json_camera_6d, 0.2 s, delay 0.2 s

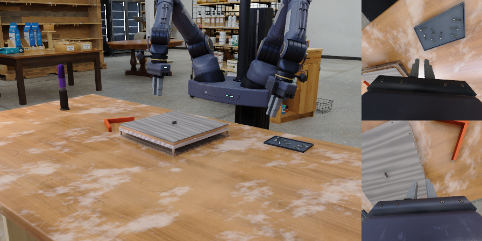R -97 -115 1446, -7 98 21, -55 -21 81, 21. L 325 -27 1258, -25 93 28, 35 36 -87, 13. Base. Camera 431, 0 -96 -27
{"right": {"position": [-0.097, -0.115, 1.446], "rotation": [-0.830, 0.062, -0.554, -0.554, -0.209, 0.806], "gripper": 0.021}, "left": {"position": [0.325, -0.027, 1.258], "rotation": [0.901, 0.123, 0.416, 0.351, 0.356, -0.866], "gripper": 0.013}, "base": [0.000, 0.000, 0.000]}

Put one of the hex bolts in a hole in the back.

{"right": {"position": [-0.097, -0.115, 1.445], "rotation": [-0.830, 0.062, -0.554, -0.554, -0.209, 0.806], "gripper": 0.021}, "left": {"position": [0.360, -0.007, 1.251], "rotation": [0.773, 0.037, 0.634, 0.606, 0.253, -0.754], "gripper": 0.013}, "base": [0.000, 0.000, 0.000]}
